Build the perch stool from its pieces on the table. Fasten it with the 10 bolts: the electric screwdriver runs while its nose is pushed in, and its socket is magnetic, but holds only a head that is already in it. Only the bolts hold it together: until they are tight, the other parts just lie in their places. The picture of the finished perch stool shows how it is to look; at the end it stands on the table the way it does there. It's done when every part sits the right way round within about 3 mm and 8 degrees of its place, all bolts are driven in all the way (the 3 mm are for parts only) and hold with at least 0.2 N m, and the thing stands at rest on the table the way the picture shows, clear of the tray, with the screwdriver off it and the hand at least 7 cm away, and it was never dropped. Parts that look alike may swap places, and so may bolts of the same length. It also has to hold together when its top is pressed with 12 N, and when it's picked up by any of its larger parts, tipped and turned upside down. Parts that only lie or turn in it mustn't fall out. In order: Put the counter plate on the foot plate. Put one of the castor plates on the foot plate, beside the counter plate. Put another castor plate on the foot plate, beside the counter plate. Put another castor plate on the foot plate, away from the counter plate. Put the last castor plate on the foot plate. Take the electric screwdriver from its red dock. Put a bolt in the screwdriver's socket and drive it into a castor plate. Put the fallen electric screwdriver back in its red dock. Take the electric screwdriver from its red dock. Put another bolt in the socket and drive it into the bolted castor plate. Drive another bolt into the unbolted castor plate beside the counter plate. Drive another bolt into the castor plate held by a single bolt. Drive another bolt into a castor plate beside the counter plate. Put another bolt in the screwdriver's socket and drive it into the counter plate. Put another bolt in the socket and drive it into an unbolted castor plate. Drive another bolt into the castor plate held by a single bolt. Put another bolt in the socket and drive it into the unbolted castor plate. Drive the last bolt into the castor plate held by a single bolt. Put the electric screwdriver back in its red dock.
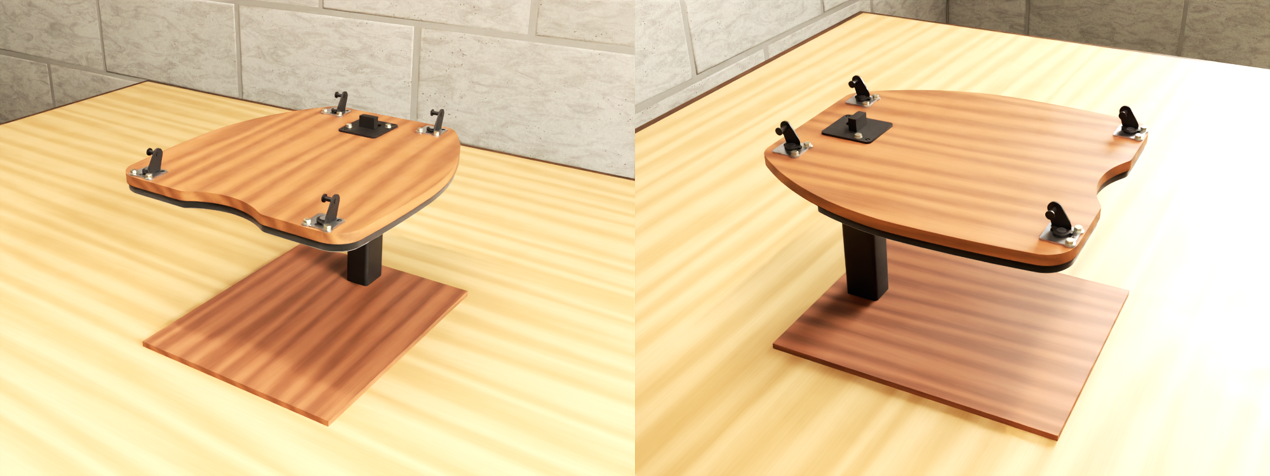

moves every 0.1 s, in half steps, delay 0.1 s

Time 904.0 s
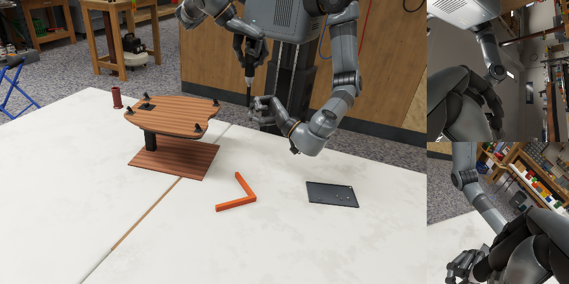C532 R525563465512599500599488491019t512528623i525565624m506562624r486543557e476545545 L526601464403510520489557419000t517460607i524449609m506456567r487458559e617593503

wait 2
R500498500
hold
R502500500
hold
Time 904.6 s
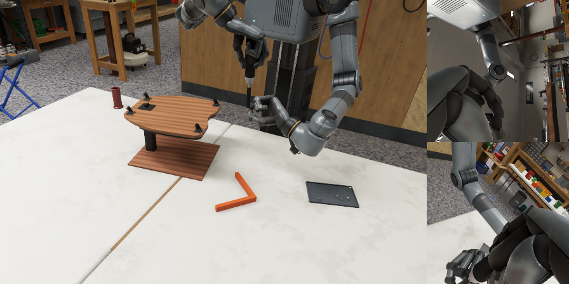C532 R525564464512599500599488491019t512528623i525565624m506562624r486543557e476545545 L526601464403510520489557419000t517460607i524449609m506456567r487458559e617593503

hold
hold
R500498500
R500500500
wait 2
R502498500
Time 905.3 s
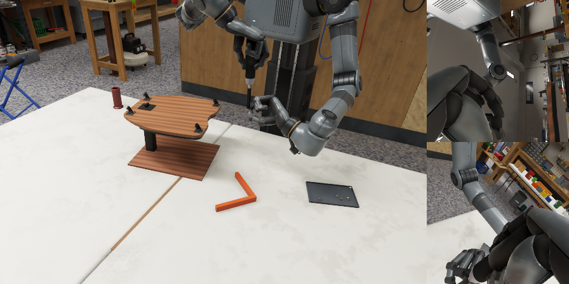C532 R525564464512599500599488491019t512528623i525565624m506562624r486543557e476545545 L526601464403510520489557419000t517460607i524449609m506456567r487458559e617593503

hold
hold
R500500502
hold
hold
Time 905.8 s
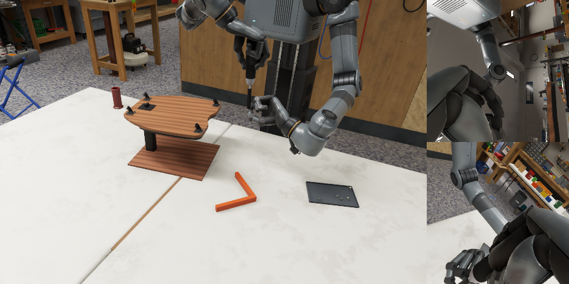C532 R526565464512599500599488491019t512528623i525565624m506562624r486543557e476545545 L526601464403510520489557419000t517460607i524449609m506456567r487458559e617593503

hold
hold
hold
R502498500
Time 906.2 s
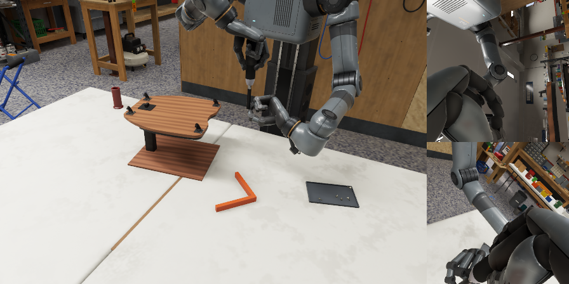C532 R525565464512599500599488491019t512528623i525565624m506562624r486543557e476545545 L526601464403510520489557419000t518460608i524449609m506456567r487458559e617593503

hold
hold
R500500500 L500500502
hold
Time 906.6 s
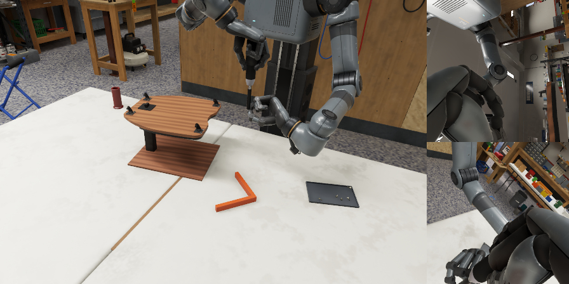C532 R526565464512599500599489491019t512528623i525565624m506562624r486543557e477545545 L526601464403510520489557419000t518460608i524449609m506456567r487458559e617593503

hold
R502500500
hold
hold
hold
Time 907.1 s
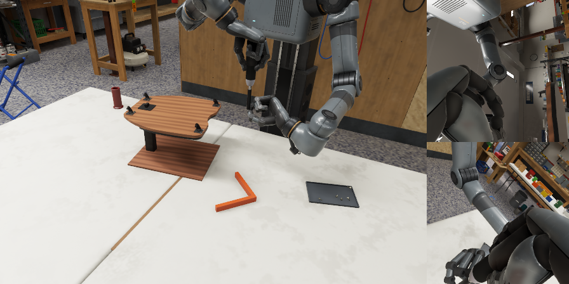C532 R526565464511599501599489491019t512528623i525565624m506562624r486543557e477545544 L526601464403510520489557419000t518460608i524449609m506456567r487458559e617593503

Ri499483493
hold
hold
Re537544493
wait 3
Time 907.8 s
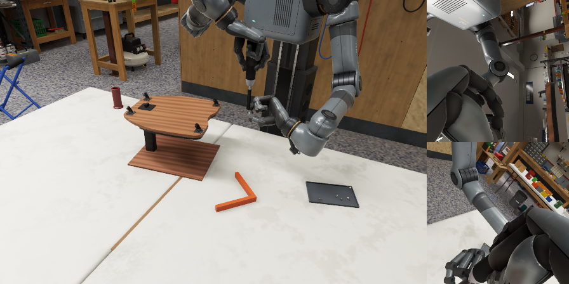C532 R526565464512599500599489491019t511528623i525565624m506562624r486543557e481551543 L526601464403510520489557419000t518460608i524449609m506456567r487458559e617594503

hold
hold
hold
hold
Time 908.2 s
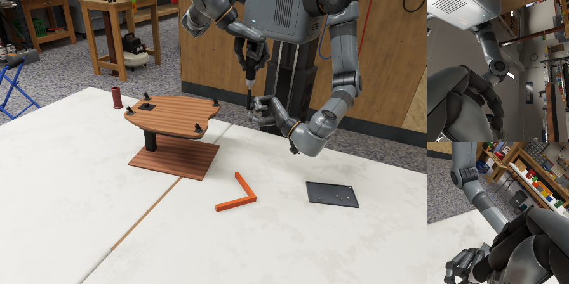C532 R526565464511599501599489491019t511528623i525565624m506562624r486543557e481551543 L526601464403510520489557419000t518460608i524449609m506456567r487458559e617594503

hold
hold
hold
hold
hold
hold
hold
hold
hold
Ri499483494
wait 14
Lt501497499
Re518516498
hold
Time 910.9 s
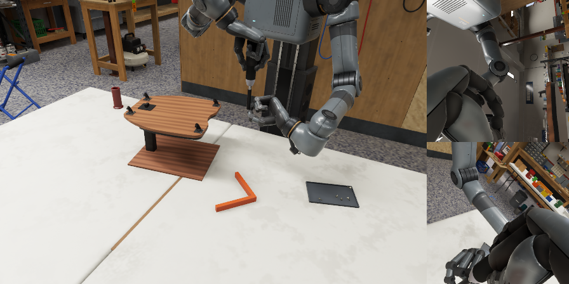C532 R526565464511599500599489491019t511528623i525565624m506562624r486543557e483552543 L526601464403510520489557419000t518460608i524449609m506456567r487458559e617593503

R502502500
hold
R500500502
hold
hold
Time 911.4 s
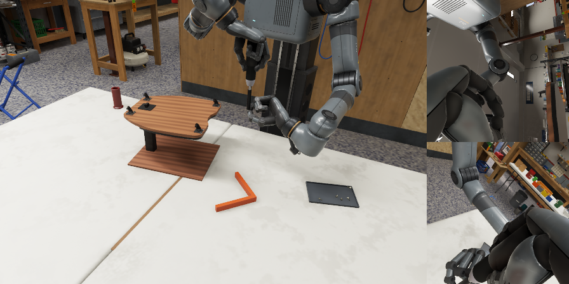C532 R526565464511599500599489491019t511528623i525565624m506562624r486543557e484553543 L526601464403510520489557419000t518460608i524449609m506456567r487458559e617593503

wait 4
Lt500497499
hold
hold
hold
Li500504497
hold
hold
R502500500
R504500499
R506500499
R502500500
R498500504
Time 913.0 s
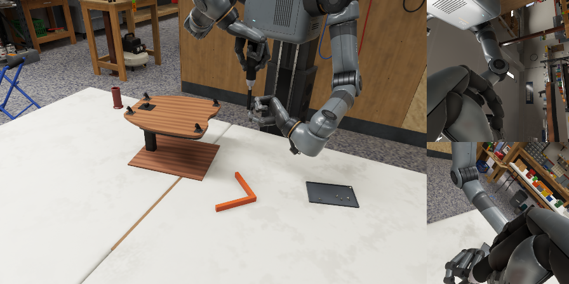C532 R526565464511599501599489491019t511528623i525565624m506561624r486543557e484552543 L526601464403510520489557419000t518460608i524449609m506456567r487458559e617593503

R495500507
R493500507
R498500504t508535485
R506500499
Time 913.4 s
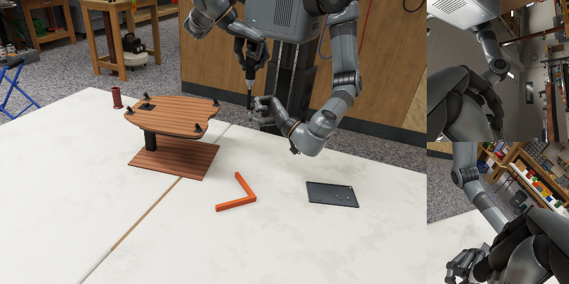C532 R525565464512599500599488491019t511528623i525565624m506562624r486543557e483553544 L525601465403510520489557419000t518460608i524449609m506456567r487458559e617593503

R509500495
R509500495
R502500498
R496498503
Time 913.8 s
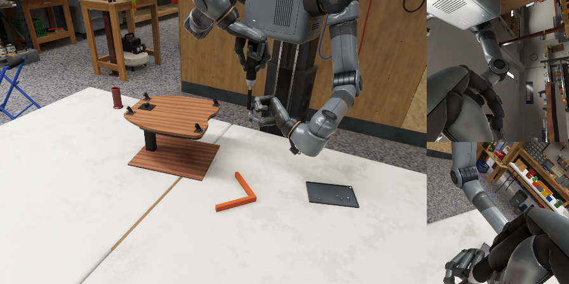C532 R527565463511599501599489491019t511528623i525564624m506561624r486543557e484552543 L526601464403510520489557419000t518460608i524449609m506456567r487458559e617593503

R491498505
R491500505
R498500502
R504500499
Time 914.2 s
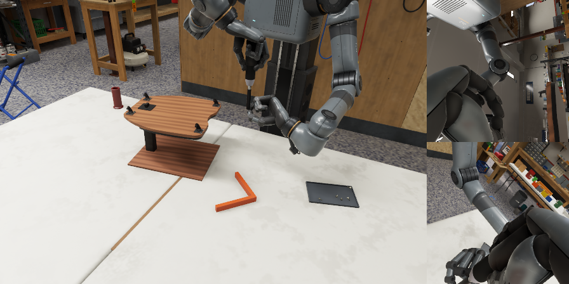C532 R525565464512599500599488491019t511528623i525565624m506562624r486543557e483553543 L525601465403510520489557419000t518460608i524449609m506456567r487458559e617593503

R509500495
R509500495
R502500498
R496500503
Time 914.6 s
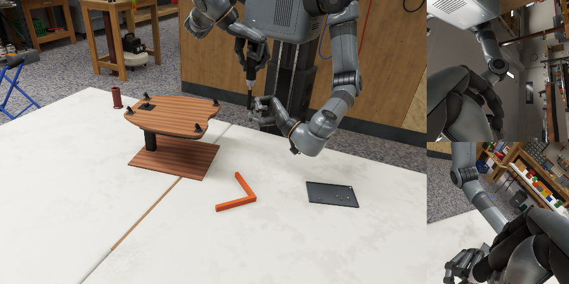C532 R526565463511599501599489491018t511528623i525565624m506561624r486543557e484552542 L526601464403510520489557419000t518460608i524449609m506456567r487458559e617593503

R493500505
R495498505
R500500504
R504500500500502500500
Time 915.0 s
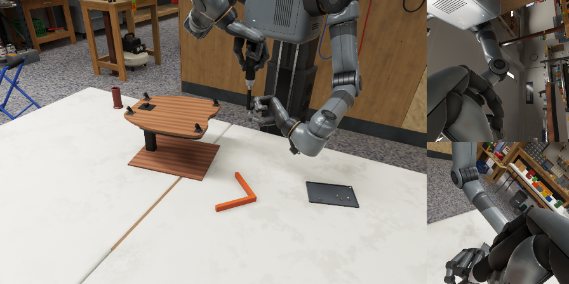C532 R525565464512599500599488491018t511528623i525565624m506561624r486543557e484553543 L525601465403510520489557419000t518460608i524449609m506456567r487458559e617593503

R504500500500514500500
R502500502500528500500
R500500504500534500500
R500500504500536500500
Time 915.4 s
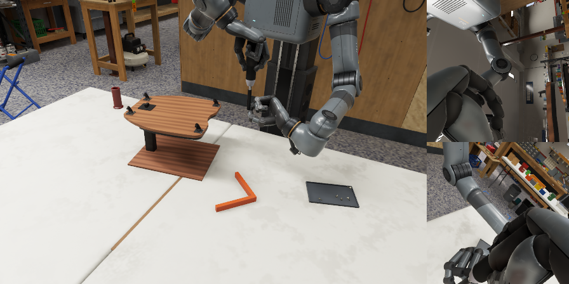C532 R526565464511599499597489477018t511528623i525565624m506561624r486543557e482557547 L526601464403510520489557419000t518460608i524449609m506456567r487458559e617593503

R501500504500536498500
R503500504500536498500
R502500502500536500500
R501500504500536500500
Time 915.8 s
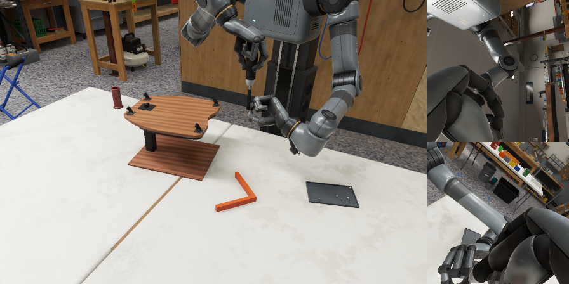C532 R526565464510599496586489451018t511528623i525565624m506561624r486543557e480562552 L526601464403510521489557419000t518460608i524449609m506456567r487458559e617593503

R501500504500536500500 Lt500497498
R501500504500536498500
R502500502500536498500
R504500502500534500500
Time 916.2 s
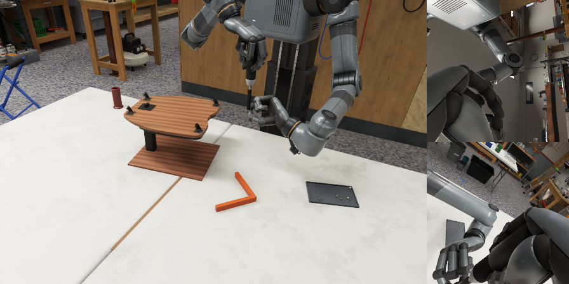C532 R526565464509599493569489429018t511528623i525565624m506561624r486543557e479567556 L526601465403510520489557419000t518461607i524449609m506456567r487458559e617593503

R504500502500536500500
R504500502500536500500
R504500502500536500500t509535485
R504500502500536500500
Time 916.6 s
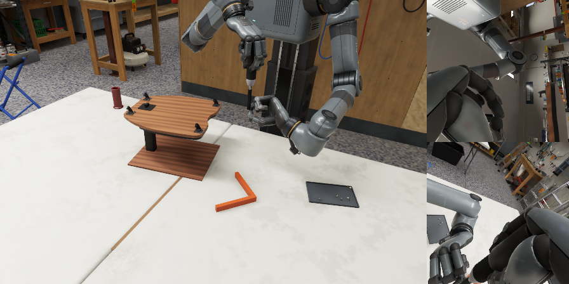C532 R526565464506599491547489412018t511528623i525565624m506561624r486543557e480570558 L526601464403510520489557419000t518461607i524449609m506456567r487458559e617593503

R502500502500534498500
R504500502500536498500 Lt500496499
R504500502500536500500 Li500503498
R504500502500534500500
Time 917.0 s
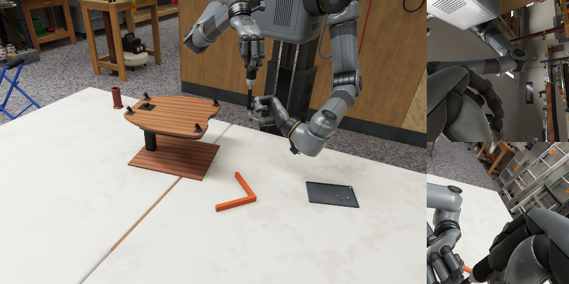C532 R526565464503599489521489403018t511528623i525565624m506561624r486543557e483571558 L526601464403510520489557419000t517461607i524449609m506456567r487458559e617593503

R504500500500536500500
R504498500500536500500
R504500500500536498500
R504500500500536498500
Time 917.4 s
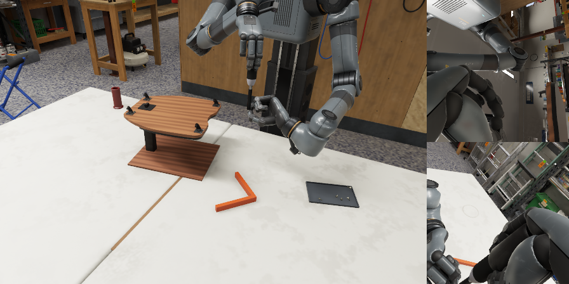C532 R526565464500599488493488401018t511528623i525565624m506561624r486543557e486572556 L526601464403510520489557419000t517461607i524449609m506456567r487458559e617593503

R504498500500534500500
R504500500500534500500
R502500500500522500500
R502500500500508500500
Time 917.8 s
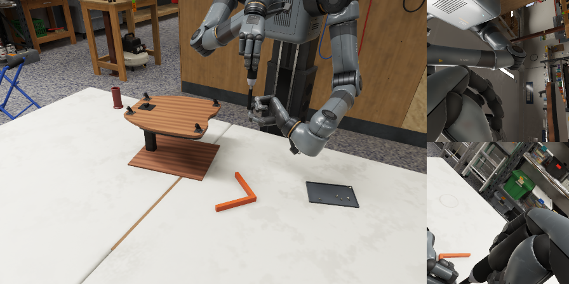C532 R526565464497599489468488406018t511528623i525565624m506561624r486543557e490571553 L526601464403510520489557419000t517461608i524449609m506456567r487458559e617593503

hold
hold
Re520516502
L500500500m500500499
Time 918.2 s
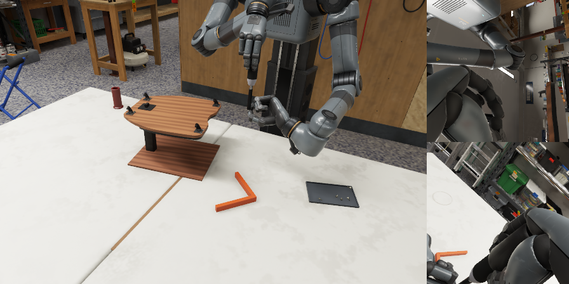C532 R526565464496599489467488406018t511528623i525565624m506561624r486543557e492572553 L526601464403510520489557419000t517461608i524449609m506456567r487458559e617593503

L502502500
R502498500m500484491 L500504502t500498499i500502499
L500508502m500500501r500500501
L500510502m500500502
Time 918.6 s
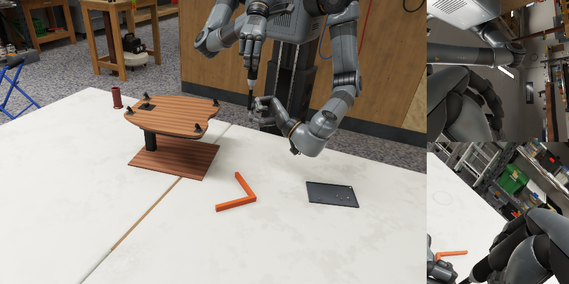C532 R527565464496599489467488406018t511528623i525565624m506561624r486543557e493573553 L526602464403509520489557419000t516460607i524449609m506456566r487458559e617593503

L500512502t501499500i500501499m500500503r500501502
L500512502m500500503r500501502
L500510502r500501502
L500506500m500500502r500500502
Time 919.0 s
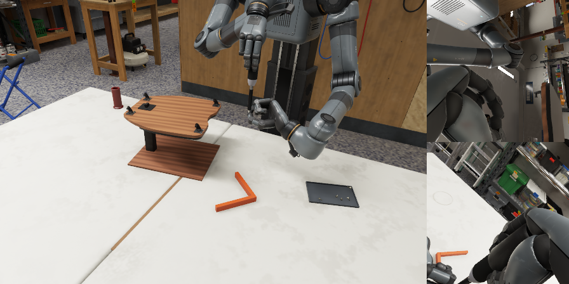C532 R527565464496599489467488406018t512528623i525565624m506561624r486543557e493573553 L526604465403509520489557419000t517459607i524450608m506456569r487459561e616594503

L500502500
hold
hold
hold
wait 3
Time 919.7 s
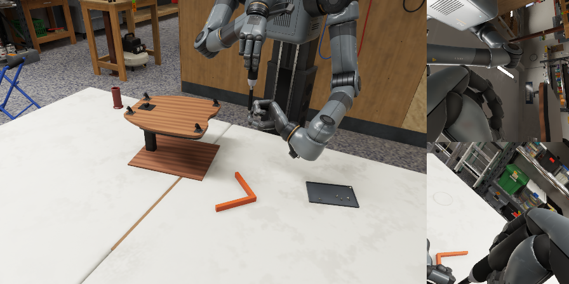C532 R527565464497599489467488406018t512528623i525565624m506561624r486543557e493573553 L526605465403510520489557419000t517459607i524450608m506456571r487459563e616594503

hold
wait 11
R498494502
R493484505500502500500e484486496 Lt500501500i500499500m500500501r500500501
R483474510500504500500e466474496 L500502502t500504500i500495500m500500503r500501503
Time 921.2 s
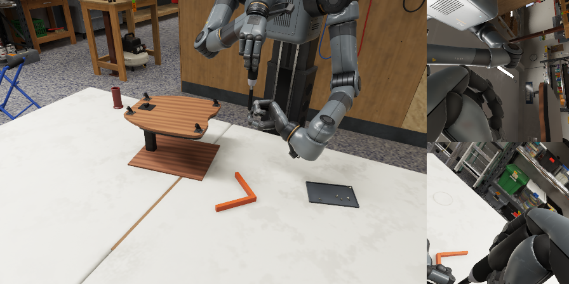C532 R526565464497599489467488406018t512528623i525565624m506561624r486543557e491572552 L526605465403510520489557419000t517459607i524450608m506456571r487459563e616593503

R460474515500508498500e451470504 L502516498t501506501i501493501m500500504r500501504
R439480521500514498500e436468516 L507530495500498498500
R422488525500518500500e436474528 L516536488502492486500t500503500
R414494528502518500500 L527534481501488474500i500498500
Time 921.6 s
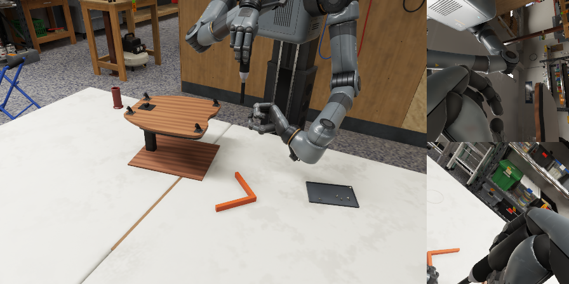C532 R516560468496599489459488410018t512528623i525565624m506561624r486543557e479566556 L527610463402511519491558419000t518465608i525443609m506456574r487460567e617593503

R411494531502516500500t507535485 L538534472502486468500e544492499
R409494533500516500500 L547534465504484468500
R409496533500518500500e468504544 L547530462504484470500
R409498533502518500500 L545528459504484468500
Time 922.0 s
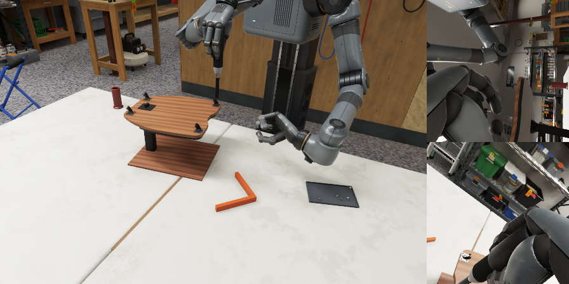C532 R496559475495599490447489416018t511528623i525565624m506561624r486543557e471567565 L535618456406534509514559421000t517465607i525442609m506456575r487460567e625591503

R407498533502518500500 L547530460504484468500
R407498533502518500500 L551530460504484468500
R409498533500518500500 L551530462504484468500
R411498533500516500500 L551528464504484470500
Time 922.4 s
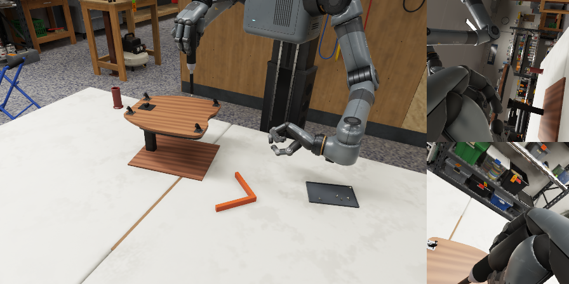C532 R475559482494599492436490424018t511528623i525565624m506561624r486543557e467568575 L546625447417555500537556426000t517465607i525442609m506456575r487460567e632587501

R409500533502516500500 L553528466504484470500
R411502531502518500500e479494538 L555528466502484468500
R420508528500518500500 L556524469502484468500
R428512527500518500500 L558520469504484468500e535476492
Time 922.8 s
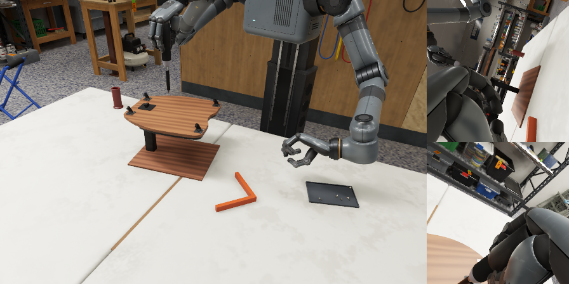C532 R455560489494600493427491432018t511528623i525565624m506561624r486543557e463568583 L559632439433573492558546433000t517465607i525442609m506456575r487460567e638584501

R437512524500518500500 L560516469504484468500
R445512519500516500500 L564512472504484468500
R462514513502514500500 L566510474504484470500
R475514509502510500500t509535486 L565510476504484470500
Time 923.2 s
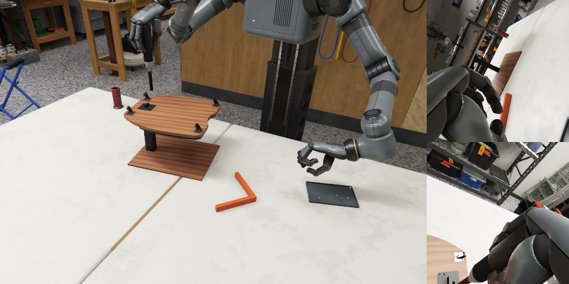C532 R441564494494600494419491442018t511528623i525565624m506561624r486543557e462569587 L573636432453588488575532443000t517465607i525442609m506456575r487460567e645578499

R489508505 L562512475504484468500
R498500502500502502500 L556512473504484468500
Rt508535485 L550516474504486468500
L541518479502486468500
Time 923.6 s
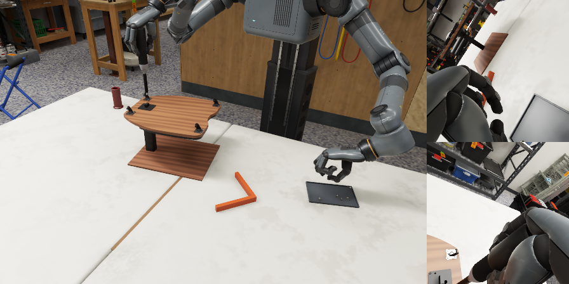C532 R439565495493600495417491445018t512528623i525565624m506561623r486543557e462569588 L587640426477596487587514453000t517465607i525442609m506456575r487460567e649573496

L532520486502484468500
L523522491504484470500
L513522494503488476500
L504522499502492482500
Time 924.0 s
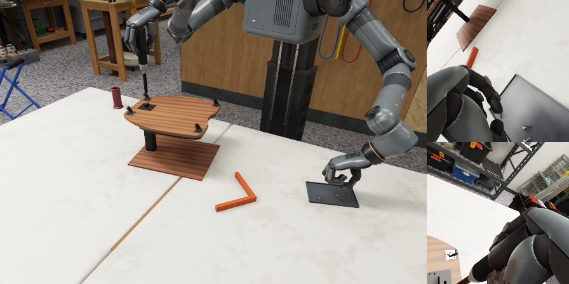C532 R439565495493600495417491445018t512528623i525565624m506561623r486543557e462569588 L594645423501599489593495464000t517465607i525442609m506456575r487460567e649571494

L500514500501496490500
hold
hold
hold
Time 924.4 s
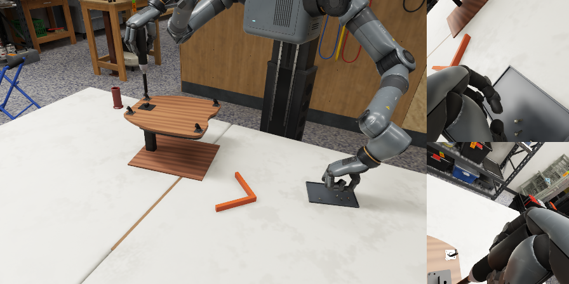C532 R439566494493600495417491445018t512528623i525565624m506561623r486543557e462569588 L594647423508599490593489466000t517465607i525442609m506456575r487460567e648571493

hold
Rt507535486
hold
hold
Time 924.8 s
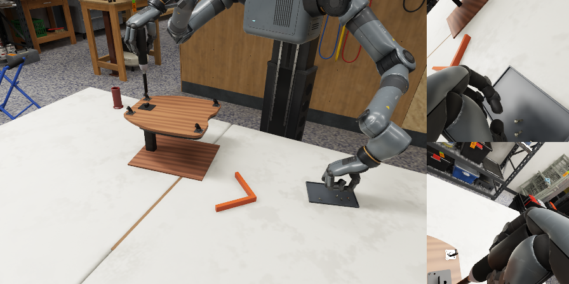C532 R439565494493600495417491445018t512528623i525565624m506561623r486543557e462569588 L594647423508599490593489466000t517465607i525442609m506456575r487460567e648571493

hold
hold
Rt507535485
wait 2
Rm500484492
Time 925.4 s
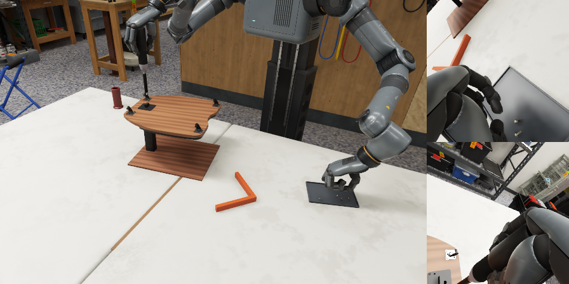C532 R439565494493600495417491445018t511528623i525565624m506561623r486543557e462569588 L594647423508599490593489466000t517465607i525442609m506456575r487460567e648571493

hold
hold
hold
hold
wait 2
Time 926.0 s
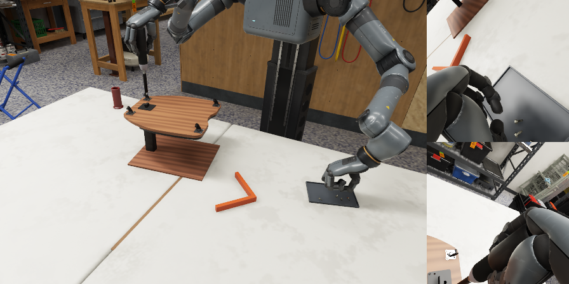C532 R439565494493600495417491445018t511528623i525565624m506561624r486543557e462569588 L594647423508599490593489466000t517465607i525442609m506456575r487460567e648571493

hold
hold
Rt508535486
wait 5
Rt509535485
hold
hold
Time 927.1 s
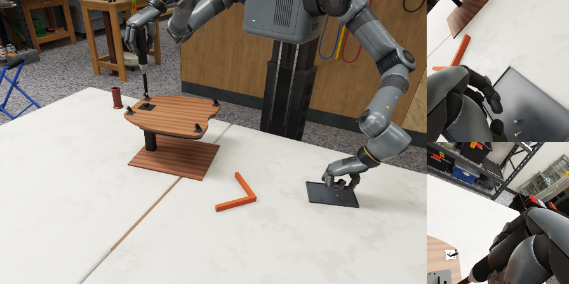C532 R439565494493600495417491445018t511528623i525565624m506561624r486543557e462569588 L594647423508599490593489466000t517465607i525442609m506456575r487460567e648571493

hold
hold
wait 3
Rt507535485
hold
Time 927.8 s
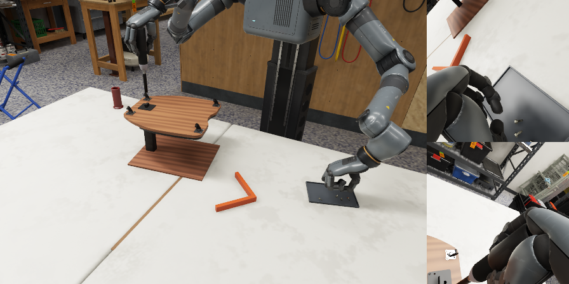C532 R439565494493600495417491445018t512528623i525565624m506561624r486543557e462569588 L594647423508599490593489466000t517465607i525442609m506456575r487460567e648571493

hold
hold
hold
hold
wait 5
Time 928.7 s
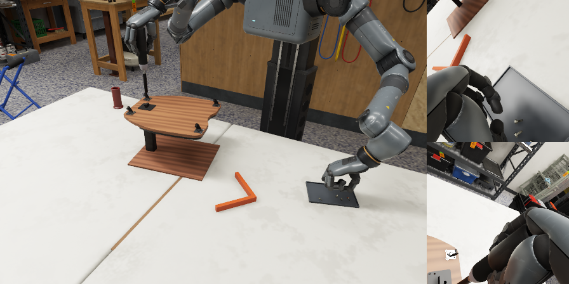C532 R439565494493600495417491445018t511528623i525565624m506561624r486543557e462569588 L594647423508599490593489466000t517465607i525442609m506456575r487460567e648571493

hold
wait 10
Rt509535485
hold
hold
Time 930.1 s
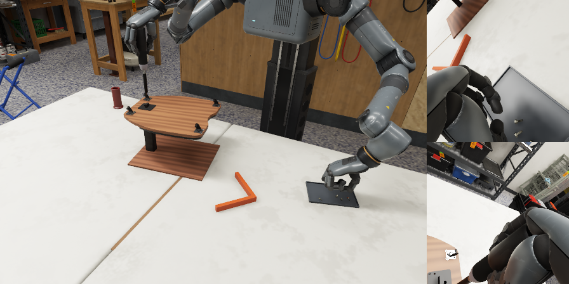C532 R439565494493600495417491445018t512528623i525565624m506561624r486543557e462569588 L594647423508599490593489466000t517465607i525442609m506456575r487460567e648571493

R504502497t508535485
R507508489
R506514487
R503516488
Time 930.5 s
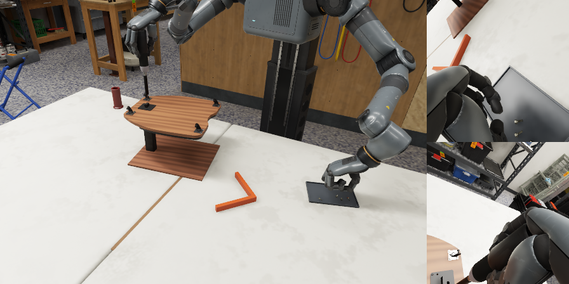C532 R440568492493600495417491445018t512528623i525565624m506561624r486543557e462569587 L594647423508599490593489466000t517465607i525442609m506456575r487460567e648571493

R501516494t507535485
R496512500
R496508501
R498506500
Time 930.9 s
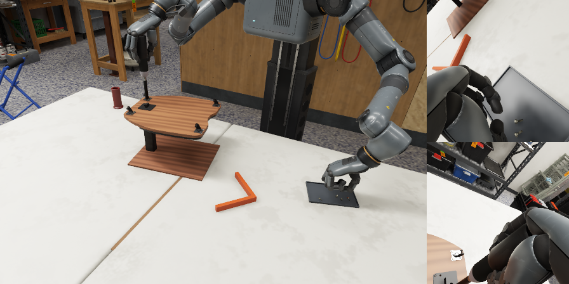C532 R439571492493600495417491445018t511528623i525565624m506561624r486543557e463570587 L594647423508599490593489466000t517465607i525442609m506456575r487460567e648571493

R498504500
hold
R500498500
hold
